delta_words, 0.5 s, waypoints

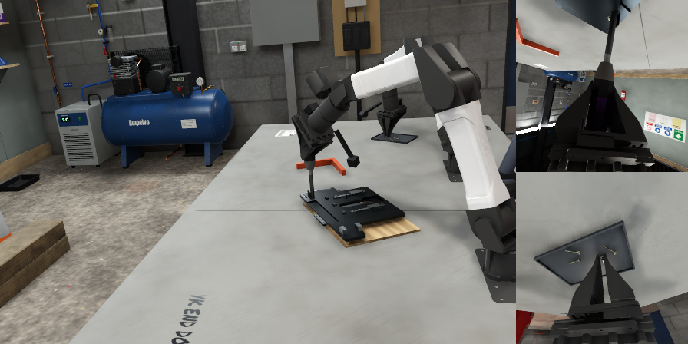R 443 524 1853, 13 99 9, -59 0 81, 8. L 95 395 1267, -48 63 61, -79 -1 -61, 30. Camera 540, -3 32 95, 100 10 0

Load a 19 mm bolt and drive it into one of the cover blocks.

R near 1 tipaway 0 open 5 L right 0 close 10
